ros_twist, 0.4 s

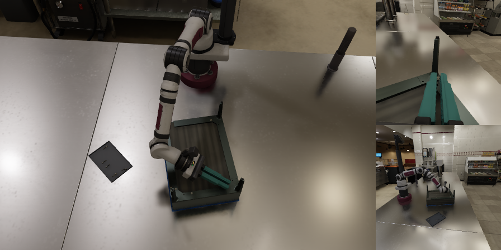R 558 122 110, 29 90 -33, 95 -31 -1, 6. Camera 981 36 1108, -54 -5 -84, -8 100 0

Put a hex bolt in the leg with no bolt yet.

twist: {linear: {x: 0.000, y: 0.003, z: -0.008}, angular: {x: 0.00, y: 0.00, z: 0.00}}
gripper: {position: 0.000}
